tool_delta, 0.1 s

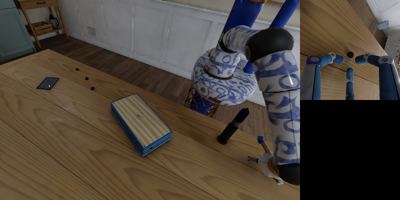R 534 545 252, 49 77 41, 85 -32 -42, 30, tips 0 -23 132, 19 11 132, -20 11 133. Base. Camera 577, 6 68 73, 100 -9 0

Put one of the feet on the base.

R505503512500500500501t500500500i500500500m500500500
